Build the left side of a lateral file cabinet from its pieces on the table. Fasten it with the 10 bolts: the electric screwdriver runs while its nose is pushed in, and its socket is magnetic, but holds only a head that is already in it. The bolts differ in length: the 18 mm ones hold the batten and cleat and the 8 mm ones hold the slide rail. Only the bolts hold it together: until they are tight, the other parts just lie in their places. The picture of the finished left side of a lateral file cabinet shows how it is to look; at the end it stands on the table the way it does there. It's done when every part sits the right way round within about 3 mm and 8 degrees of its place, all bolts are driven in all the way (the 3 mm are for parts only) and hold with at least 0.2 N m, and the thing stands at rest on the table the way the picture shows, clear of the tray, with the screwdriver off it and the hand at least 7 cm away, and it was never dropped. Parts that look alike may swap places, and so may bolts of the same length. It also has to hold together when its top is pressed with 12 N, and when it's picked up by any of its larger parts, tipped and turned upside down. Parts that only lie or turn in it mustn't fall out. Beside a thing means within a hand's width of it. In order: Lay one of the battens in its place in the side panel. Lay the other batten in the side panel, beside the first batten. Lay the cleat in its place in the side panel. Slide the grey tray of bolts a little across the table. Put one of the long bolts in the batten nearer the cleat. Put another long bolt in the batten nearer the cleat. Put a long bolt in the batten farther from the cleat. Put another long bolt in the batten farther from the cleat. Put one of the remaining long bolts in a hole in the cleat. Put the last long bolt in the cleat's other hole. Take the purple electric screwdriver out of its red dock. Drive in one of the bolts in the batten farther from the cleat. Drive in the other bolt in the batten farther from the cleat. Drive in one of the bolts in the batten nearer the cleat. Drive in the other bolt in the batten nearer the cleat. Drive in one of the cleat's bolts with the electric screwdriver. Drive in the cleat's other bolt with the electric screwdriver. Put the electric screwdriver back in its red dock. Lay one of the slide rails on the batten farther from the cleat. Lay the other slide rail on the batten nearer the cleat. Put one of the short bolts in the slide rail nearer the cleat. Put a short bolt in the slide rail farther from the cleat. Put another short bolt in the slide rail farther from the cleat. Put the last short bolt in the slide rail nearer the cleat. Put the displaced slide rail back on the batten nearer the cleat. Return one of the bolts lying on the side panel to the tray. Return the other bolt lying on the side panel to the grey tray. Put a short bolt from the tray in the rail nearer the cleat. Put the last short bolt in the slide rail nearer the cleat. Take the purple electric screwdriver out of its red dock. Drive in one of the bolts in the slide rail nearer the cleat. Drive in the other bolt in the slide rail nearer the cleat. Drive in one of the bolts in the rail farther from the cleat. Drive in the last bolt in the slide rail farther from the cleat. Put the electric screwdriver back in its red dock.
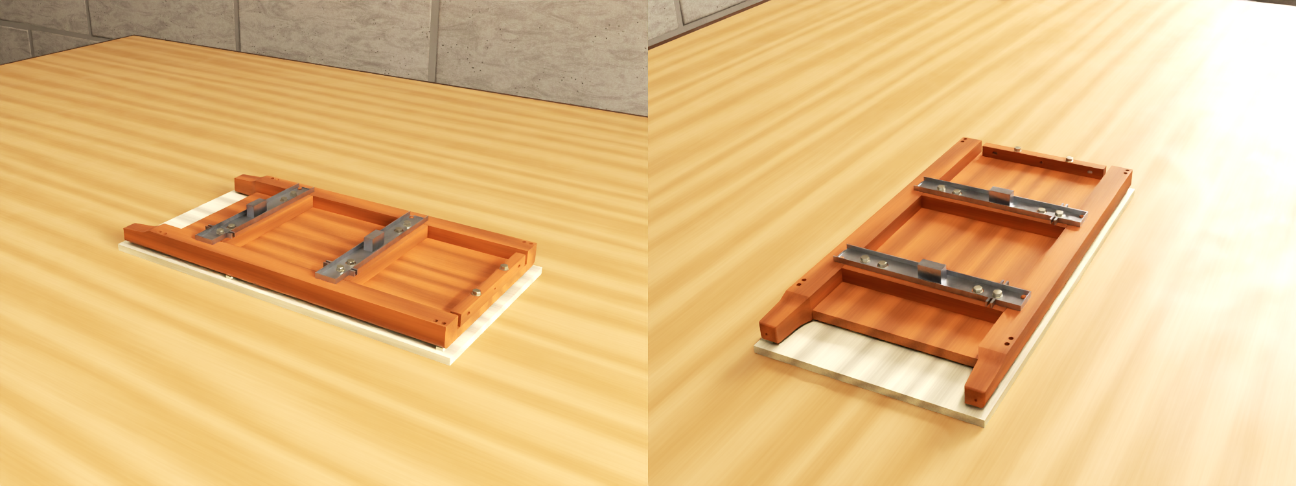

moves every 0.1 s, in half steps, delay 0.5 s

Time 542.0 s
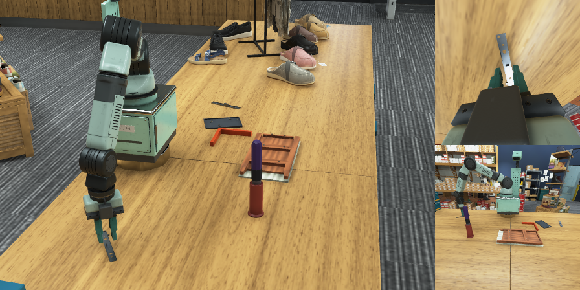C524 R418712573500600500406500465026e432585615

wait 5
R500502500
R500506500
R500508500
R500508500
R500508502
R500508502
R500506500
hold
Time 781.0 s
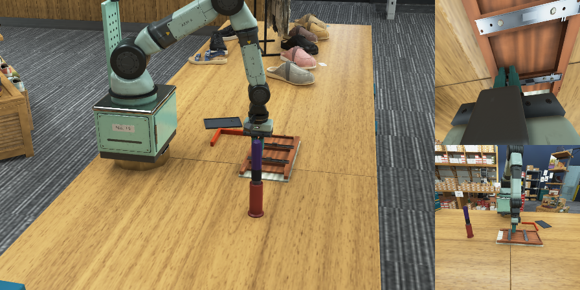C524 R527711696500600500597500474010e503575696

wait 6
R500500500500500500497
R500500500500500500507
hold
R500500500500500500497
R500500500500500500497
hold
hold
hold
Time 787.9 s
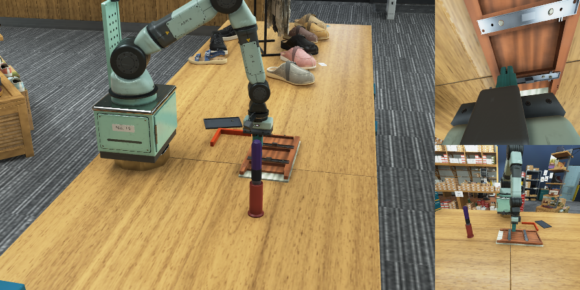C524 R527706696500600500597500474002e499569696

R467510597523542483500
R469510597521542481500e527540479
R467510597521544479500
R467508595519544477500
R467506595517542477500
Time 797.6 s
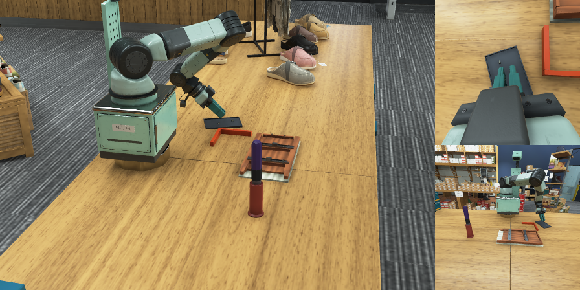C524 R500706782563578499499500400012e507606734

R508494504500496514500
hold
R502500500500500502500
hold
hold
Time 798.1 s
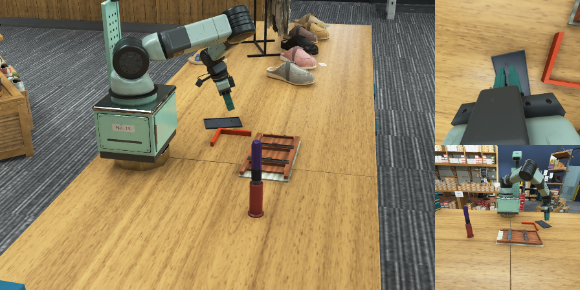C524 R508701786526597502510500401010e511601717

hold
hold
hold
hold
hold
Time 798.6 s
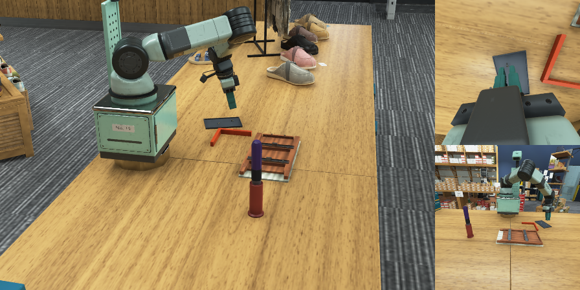C524 R508701786521598503511500401010e511601716

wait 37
R500502500
R502504502500500494500
R502506502501500484500
R502510500503502470500
R502514500502504456500e490506550
R504518502504504446500
R504518504506502440500
R502516504504502444500e477546583
R500514504504502454500
R500512502503502472500
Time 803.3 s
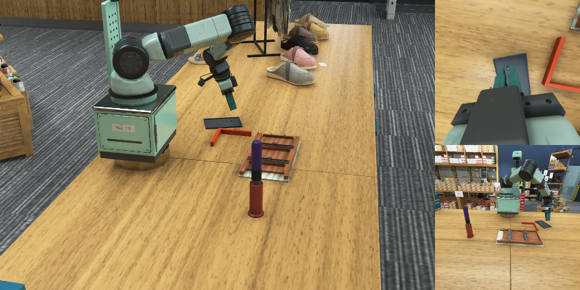C524 R509702786537593504510500400010e510601723

R500510500500502486500
R498508500500500494500
R498504500
hold
hold
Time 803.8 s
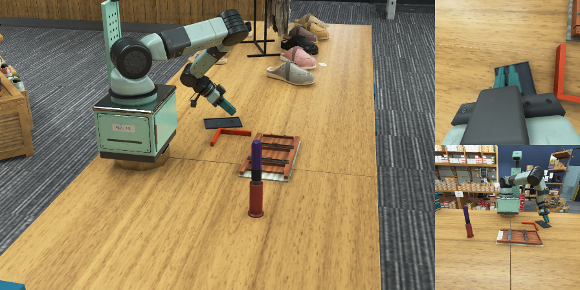C524 R509707787575566506508501400010e504611741

hold
hold
hold
hold
hold
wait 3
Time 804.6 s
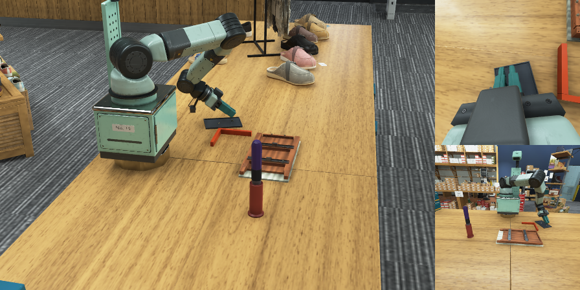C524 R509708787578563506507500400010e504613743

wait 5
R502502500
R502506500
R502510500
R502516500500502500500
R504520500
R502518500
R500512500
R500508500
hold
hold
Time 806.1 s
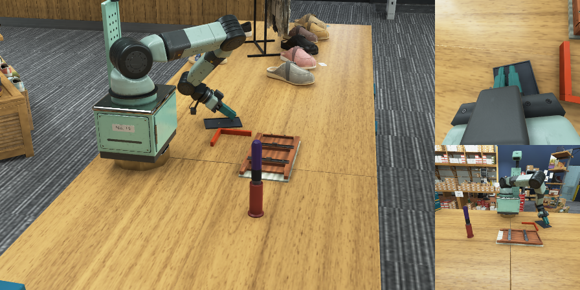C524 R510712787578563505506500400010e504615744

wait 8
R498500500500500500497
hold
R500500500500500500505
R500500500500500500505
hold
R500500500
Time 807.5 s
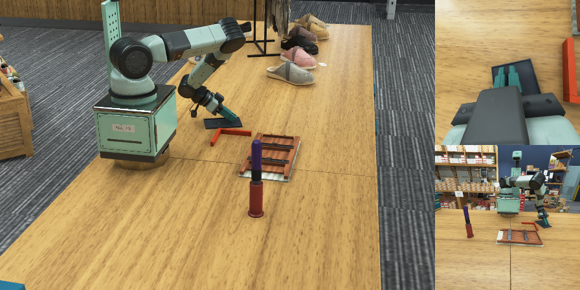C524 R510713787578563505507500400010e503617744

hold
hold
hold
hold
hold
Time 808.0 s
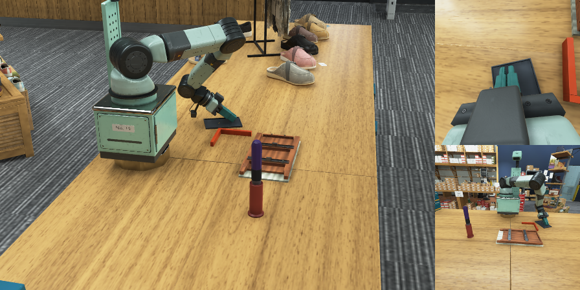C524 R510713787578563505507500400006e503617744

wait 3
R500498500
R500490500
R502482496500498502500
R507476482498490508500
R513474464496480514500e526450433
R520480443497470522500
R525486427495462528500
R527490419491456532500
R527492417487454532500
R529494413483454531500
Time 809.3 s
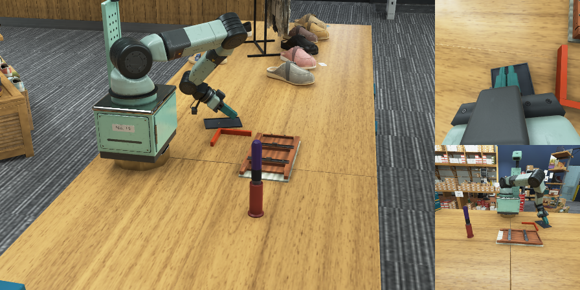C524 R512709783574567510514500401006e506609737

R529496409481452531500
R529496413479452529500
R531494411475450529500
R529492413473452525500
R529490415473452521500
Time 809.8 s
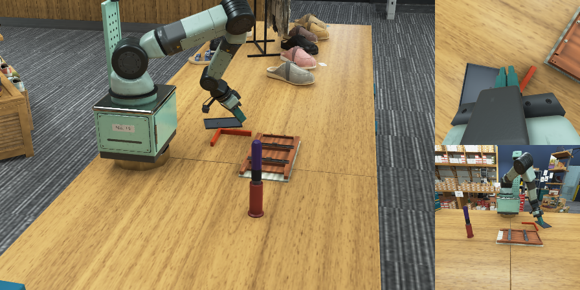C524 R519706761544586526552499415006e508586705

R527494417471454519500
R525498423471458515500
R520502435472464509500
R514508453478474505500
R509514476488486502500
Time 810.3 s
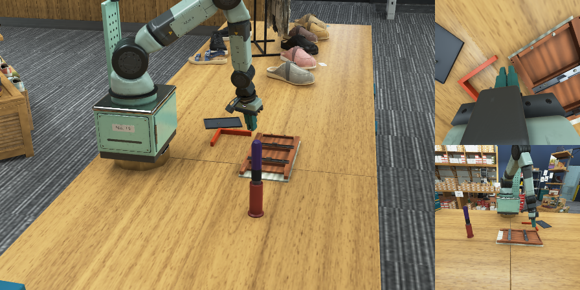C524 R527704737511598518585500448006e498570712

R504516494
R502510500500498500500
hold
hold
hold
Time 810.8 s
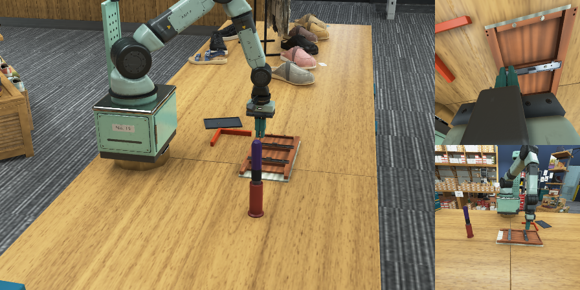C524 R532705722500600499596500474006e497573724

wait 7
R500502498
R498504494
R498504494
R500504494
R500504494
R498504494
R498504496
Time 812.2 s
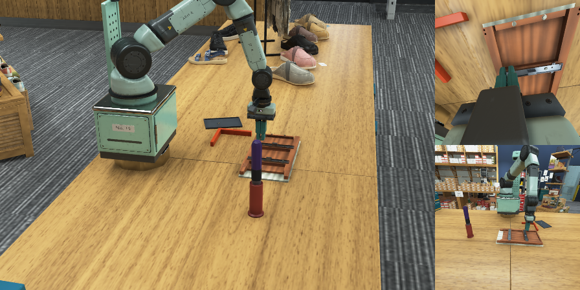C524 R532707722500600499597500475006e498574723

hold
R500502500
R500502500
R500502500
R500502500
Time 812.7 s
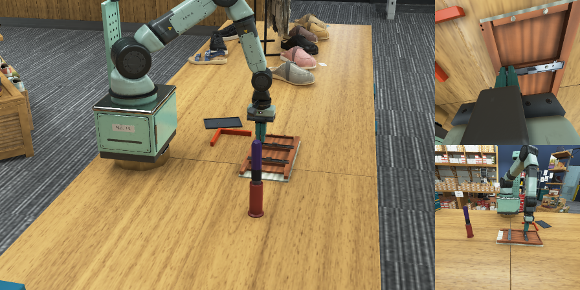C524 R532708720500600499597500475006e499575722

R500504500
hold
R500502500
R500504500
hold
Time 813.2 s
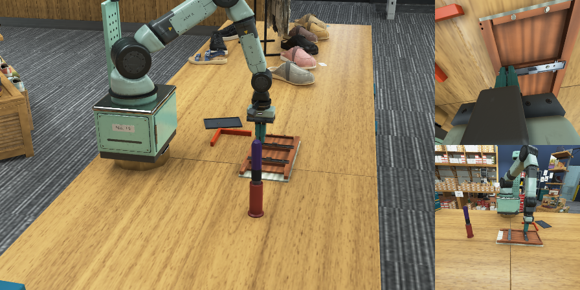C524 R531709720500600499597500475006e499575722

R500500500
hold
hold
hold
hold
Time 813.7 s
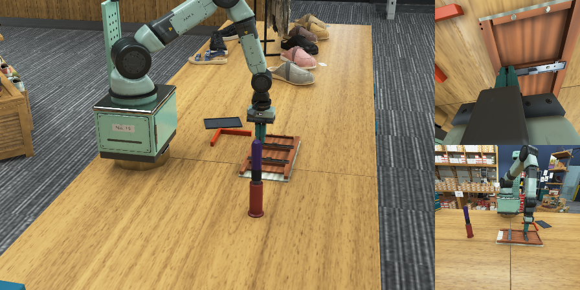C524 R531709720500600499597500475006e499576722

hold
hold
R498500500
R498502498
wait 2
R500502496
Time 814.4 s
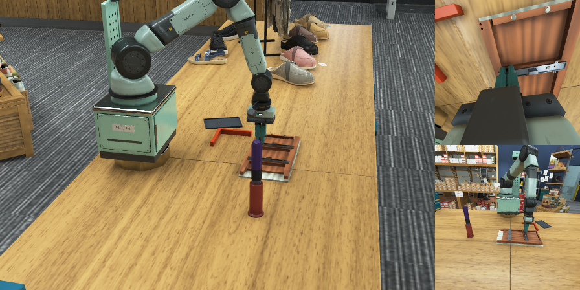C524 R531709720500600499597500475006e499575722

hold
R502502498
hold
hold
R500502500
hold
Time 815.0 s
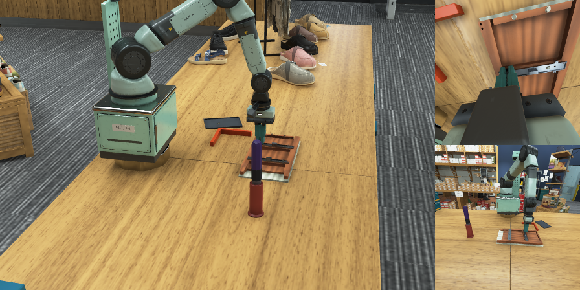C524 R531709720500600499597500475006e499575721

hold
hold
R498502498
hold
R500500498
R500502498
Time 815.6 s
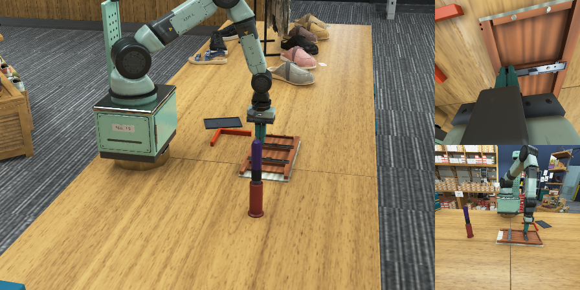C524 R531709720500600499597500475006e499575722

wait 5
Re509498462
R500502498498500500514
R500502498500500500507
hold
hold
hold
hold
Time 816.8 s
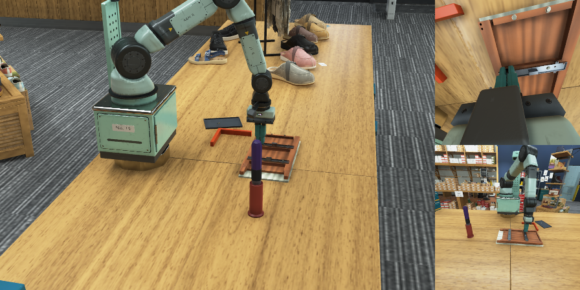C524 R531709720500600499597500475006e500575717

hold
hold
hold
hold
hold
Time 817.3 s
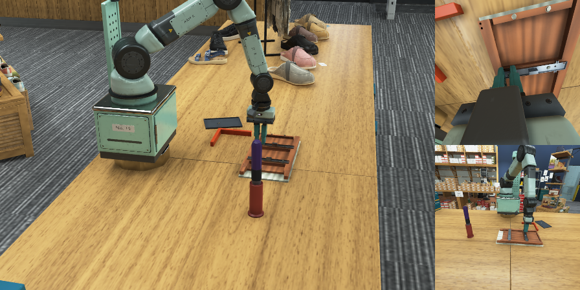C524 R531709720500600499597500475013e501575717

hold
hold
hold
hold
hold
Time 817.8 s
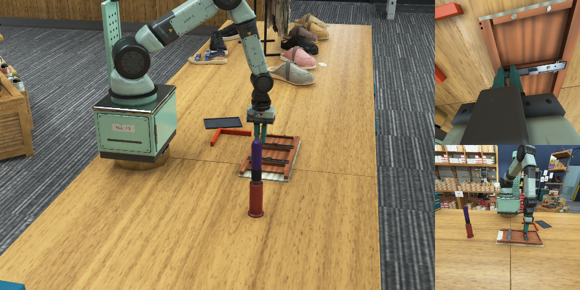C524 R531709720500600499597500475013e501575717

hold
hold
hold
hold
hold
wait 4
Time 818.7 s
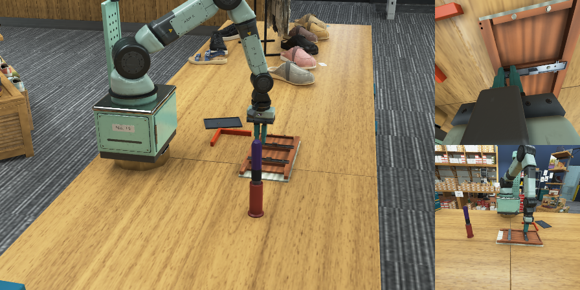C524 R531709720500600499597500475013e501575717

hold
hold
hold
hold
hold
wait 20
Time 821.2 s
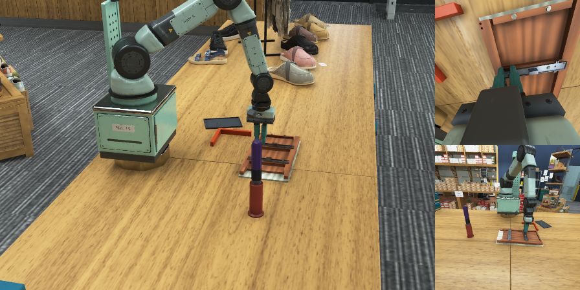C524 R531709720500600499597500475013e501575717

hold
hold
hold
hold
hold
hold
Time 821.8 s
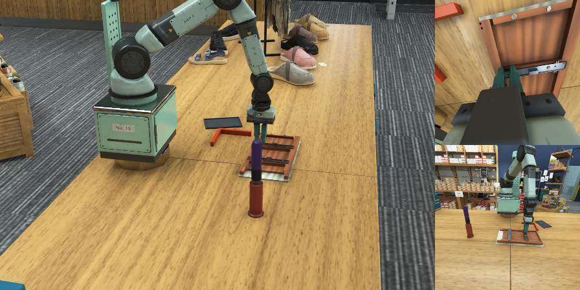C524 R531709720500600499597500475013e501575717

hold
hold
hold
hold
hold
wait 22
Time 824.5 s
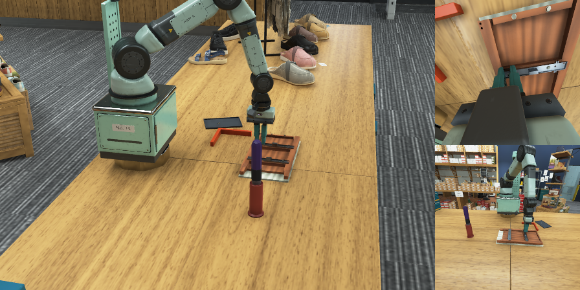C524 R531709720500600499597500475013e501575717

hold
hold
hold
hold
hold
hold
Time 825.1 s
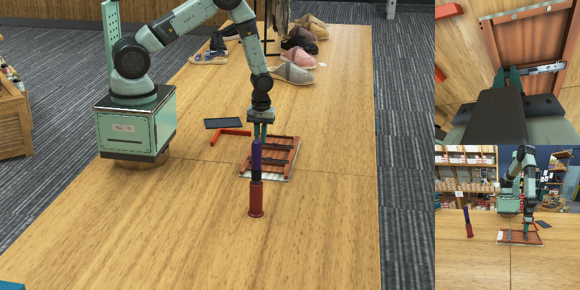C524 R531709720500600499597500475013e501575717

R500498500
R500496500
R500494502
R500494502
R500492500
R500490498
R500490500
R500492500
R500494500
R500496500
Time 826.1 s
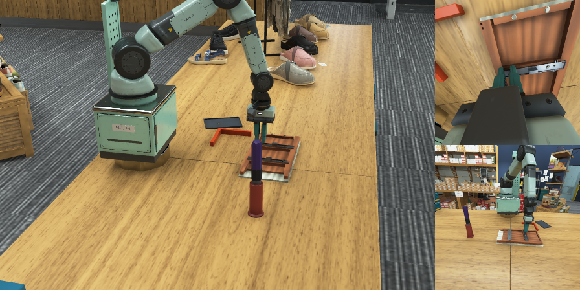C524 R531708720500600499597500475013e500574717

hold
hold
R500500500
hold
hold
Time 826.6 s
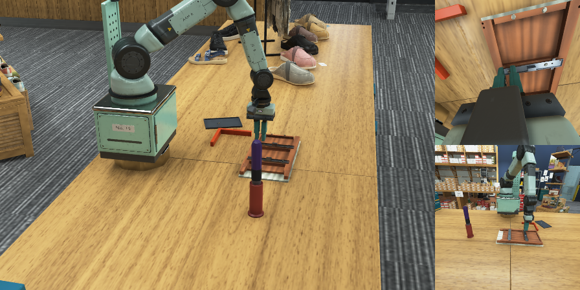C524 R531706720500600499597500475013e499572717

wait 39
R500498500500500500497
R500492500500500500507
R498486504500498500500
R489484520502484500500
R477486539504470500500
R466492555506456500500
R458498567506444500500
R455498576508438500500
R451498578508436502500
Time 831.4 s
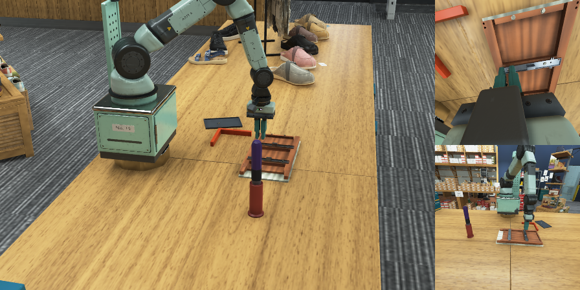C524 R531704721500600499597500477010e497570717

R451500578508436502500
R449500578508436504500
R451500578506436506500
R451500578506436506500
R449500578506436506500
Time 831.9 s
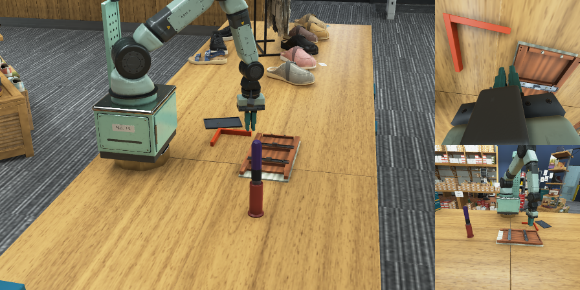C524 R520702738499600505597500525010e494567721

R449498578506436508500
R451500574504438508500
R452500572504440508500
R458500561502448506500
R468500545502460504500e495514530
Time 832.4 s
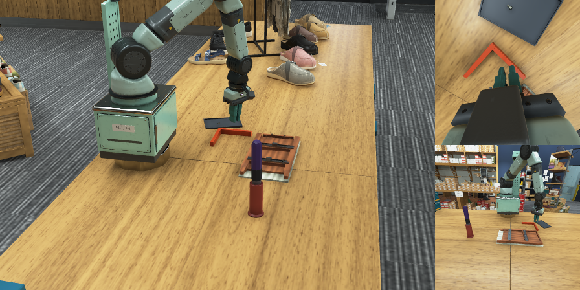C524 R506702759491599508565500576010e493569727

R477500531502474504500
R487500518500486504500
R494500508500492502500
R498500504
hold
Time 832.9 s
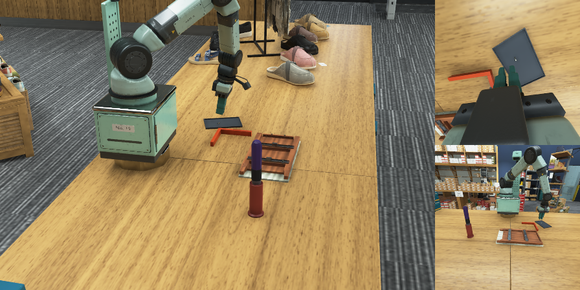C524 R493702777481598503516500599010e493575735

hold
hold
hold
hold
hold
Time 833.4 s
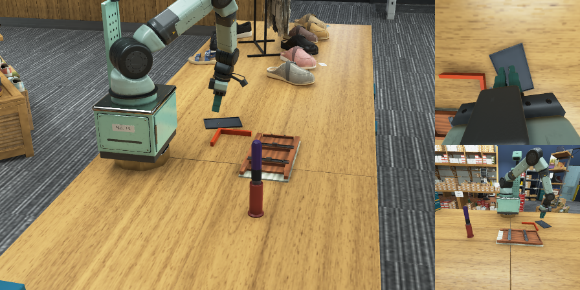C524 R491702781479598501505500600010e494576737

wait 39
R500502502500500506500
R500504502500500514500
R502506500501500528500
R504508500501500540500
R506512500504500552500
R506514500504500562500
R506514500504500558500
R504514500504500546500
R502514500503502530500
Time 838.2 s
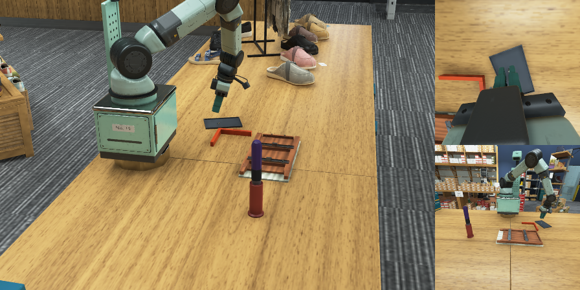C524 R491703781465593501505500600010e502586730

R500514500501502516500
R500510500500500506500
hold
hold
hold
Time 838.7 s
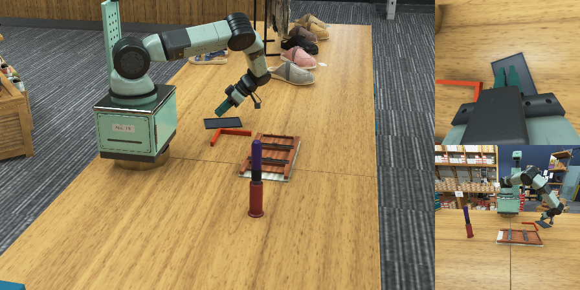C524 R493706781425566504505500600010e512614723

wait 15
R498504500
R498508500
R498514500
R498520500
R498520500
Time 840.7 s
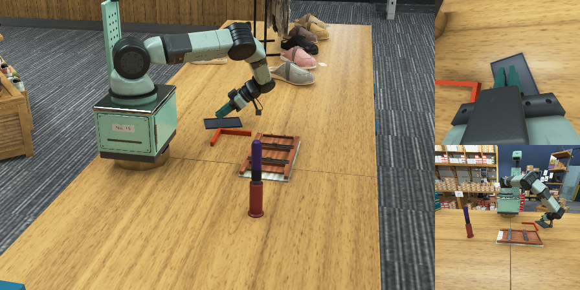C524 R493708781423563504505500600010e512617723

R498516500
R500510500
R502506500
R502504498
hold
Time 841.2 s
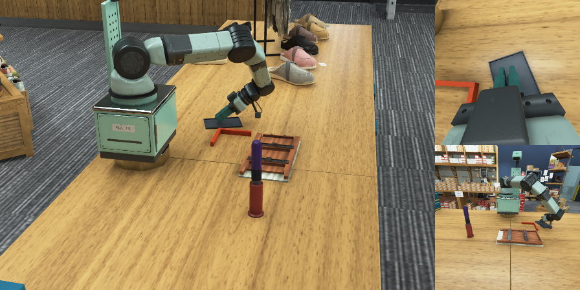C524 R492712781422563504505500600010e512620724

R500500500
hold
hold
hold
hold
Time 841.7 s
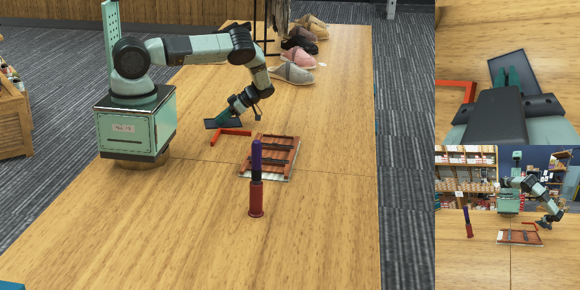C524 R492713781422563504505500600010e512621724

hold
hold
R500500500500500500497
hold
hold
R500500500500500500497
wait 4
R500500500500500500505
hold
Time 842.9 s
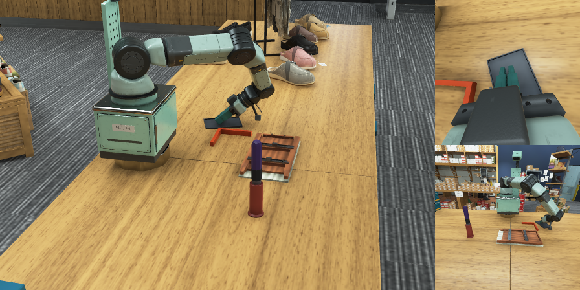C524 R492713781423563504505500600006e512621724

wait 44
R500492500
R500482498
R512474488500510496500
R525470473498522490500
R542472453495536482500
R558476436493548476500
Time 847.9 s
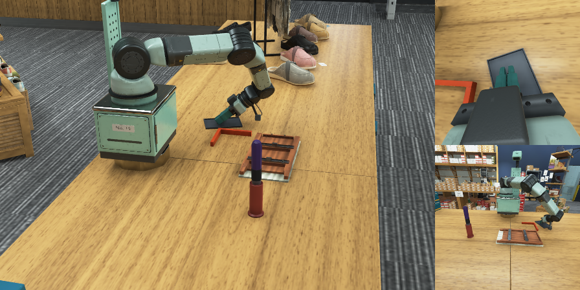C524 R492713781422563504505500600006e512621724

R566480430491554474500
R570482428487556474500e481414427
R571486423485558474500
R571488425481556477500
R570492428479556479500
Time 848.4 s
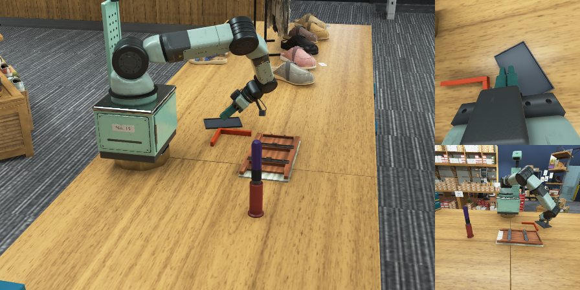C524 R501706771435573521531500595006e514605708

R573492425477558481500
R573496425475558483500
R575498423471558485500
R573500425470556489500
R574500427472556493500
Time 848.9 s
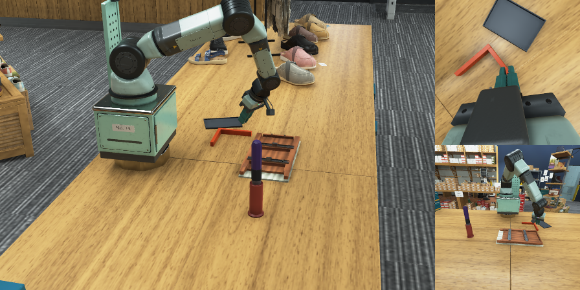C524 R520702751469589535576500565006e508585693

R573504425470558497500
R570508428470556499500e504514568
R564510438474548501500
R552514450478538503500
R531518469486524502500
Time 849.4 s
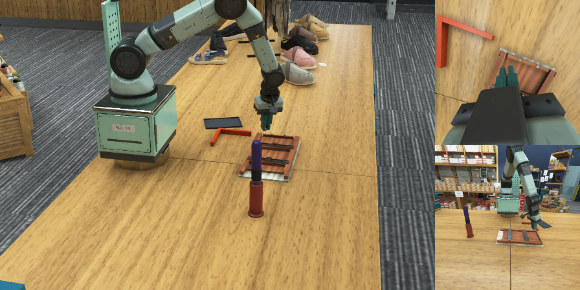C524 R541702730497598520599500515006e503576700

R512520488494510500500
R502514498
R500506500
R500502500
hold
